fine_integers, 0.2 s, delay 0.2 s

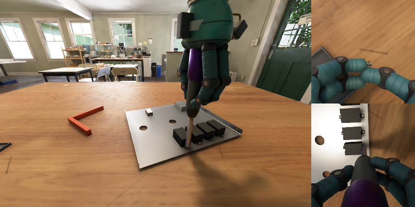R 408 -79 149, 2 -1 -100, -94 -35 -1, 19, tips 0 -19 145, 12 18 146, -12 18 147. L 374 367 47, -2 -33 -94, -59 -76 28, 0, tips 0 5 129, 12 -4 130, -12 -3 130. Base. Head 0 24. Camera 193 0 227, 91 0 -41, 0 -100 0
40770,-7865,14878,-25777,17940,-360,1946,0,-1855,14488,1152,1769,14570,-1151,1833,14654,37422,36683,4715,26694,-8783,1187,0,0,544,12881,1152,-369,13008,-1152,-347,13008,0,0,0,-2,4204

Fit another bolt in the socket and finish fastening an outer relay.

41079,-8015,14512,-25791,17946,-256,452,0,1146,12991,1151,-553,13571,-1152,-948,13278,39119,33122,5954,25514,-8195,1934,0,0,381,12797,1152,-134,12826,-1152,-142,12884,0,4,1,-2,4219
